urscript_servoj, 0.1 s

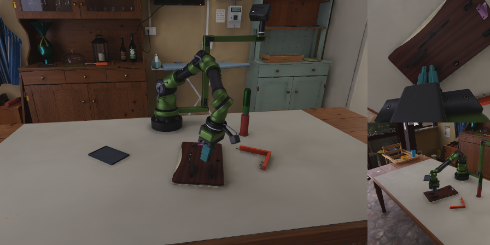R joints -36 56 -41 67 -3 94 107, 489 101 69, -17 -17 -97, -69 72 -1, 7. Camera 1257 -93 507, -92 14 -36, 15 99 0
servoj([-0.6248, 0.9821, -0.7089, 1.1619, -0.0576, 1.6441, 1.8727])
rq_move(237)

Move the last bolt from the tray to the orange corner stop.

servoj([-0.6856, 1.0153, -0.6901, 1.0843, -0.0738, 1.6959, 1.9134])
rq_move(235)
